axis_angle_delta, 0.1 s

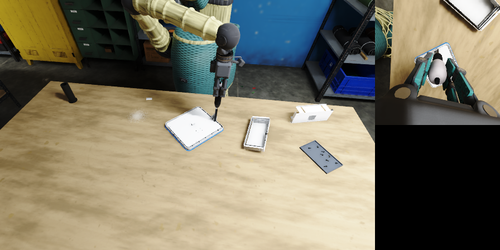R 463 365 210, 0 -1 -100, 90 44 -1, 33. Base. Camera 1134 634 750, -57 -37 -73, -54 84 -1

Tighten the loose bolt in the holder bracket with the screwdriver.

position: 0.0 0.0 -0.2; rotation: -1.00 0.07 0.06 0.4; gripper: 0.0
base: 0.0 0.0 0.0
